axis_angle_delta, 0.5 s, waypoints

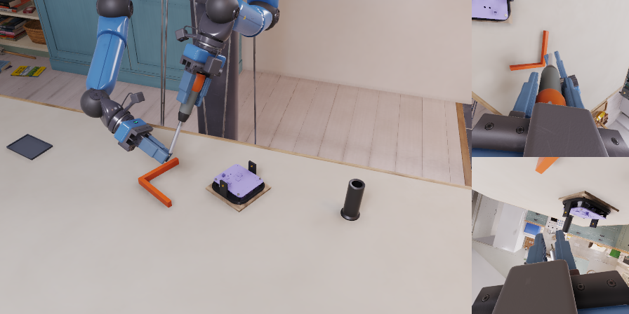R 529 98 121, 17 89 -42, -89 -4 -45, 18. L 458 148 256, 45 -23 -86, 74 -45 51, 37. Base. Camera 1296 537 807, -74 -24 -62, -31 95 0

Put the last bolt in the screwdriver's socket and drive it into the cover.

right position: -1.4 -0.5 0.4; rotation: -0.35 -0.76 0.56 8.7; gripper: 1.2
left position: -1.1 1.2 1.1; rotation: -0.21 0.38 0.90 5.9; gripper: 2.7
base: 0.0 0.0 0.0
